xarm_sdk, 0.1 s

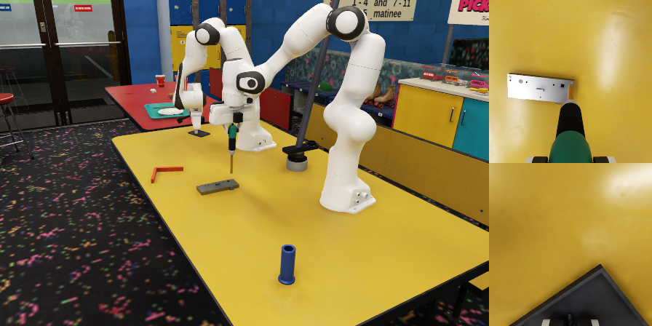R 238 -690 22, 0 0 -100, -28 -96 0, 11. L 347 5 239, 2 -1 -100, -100 -7 -2, 34. Camera 1015 1326 711, -45 -81 -39, -88 48 1
right.set_servo_cartesian([238.0, -690.0, 22.0, -179.8, 0.0, -16.6])
right.set_gripper_position(115)
left.set_servo_cartesian([346.8, 5.4, 239.5, -178.9, -0.7, -86.0])
left.set_gripper_position(364)

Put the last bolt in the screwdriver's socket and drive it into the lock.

right.set_servo_cartesian([237.8, -689.9, 18.7, -179.8, -0.1, -16.6])
left.set_servo_cartesian([347.0, 5.2, 240.4, -178.9, -0.7, -86.0])
left.set_gripper_position(4)
